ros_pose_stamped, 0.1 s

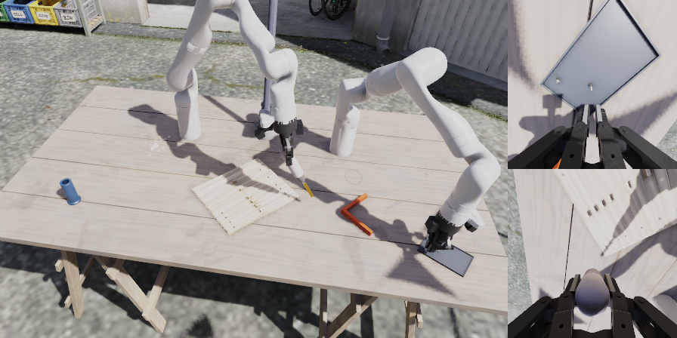R 399 124 225, 10 16 -98, -97 -22 -14, 35. L 542 606 45, 2 -9 -100, 98 20 0, 8. Camera 1323 159 1017, -72 -12 -68, -16 99 0
right_pose: {position: {x: 0.3987, y: 0.1241, z: 0.2252}, orientation: {x: -0.782, y: 0.617, z: 0.009, w: 0.094}}
right_gripper: {position: 0.0350}
left_pose: {position: {x: 0.5419, y: 0.6055, z: 0.0447}, orientation: {x: 0.633, y: 0.773, z: -0.027, w: 0.036}}
left_gripper: {position: 0.0084}

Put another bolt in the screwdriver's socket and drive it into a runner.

right_pose: {position: {x: 0.3987, y: 0.1240, z: 0.2267}, orientation: {x: -0.781, y: 0.617, z: 0.010, w: 0.096}}
right_gripper: {position: 0.0254}
left_pose: {position: {x: 0.5420, y: 0.6055, z: 0.0447}, orientation: {x: 0.606, y: 0.794, z: -0.029, w: 0.034}}
left_gripper: {position: 0.0092}
